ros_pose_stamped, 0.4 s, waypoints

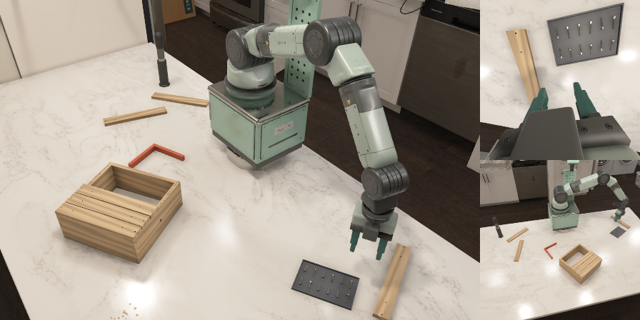R 93 547 81, 0 0 -100, 48 -88 0, 52. Camera 762 914 913, -48 -62 -62, -79 61 0
pose: {position: {x: 0.0927, y: 0.5467, z: 0.0808}, orientation: {x: -0.969, y: -0.248, z: 0.002, w: 0.002}}
gripper: {position: 0.0520}

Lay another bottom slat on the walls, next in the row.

pose: {position: {x: 0.0600, y: 0.6156, z: 0.0363}, orientation: {x: -0.978, y: -0.211, z: 0.000, w: 0.000}}
gripper: {position: 0.0522}
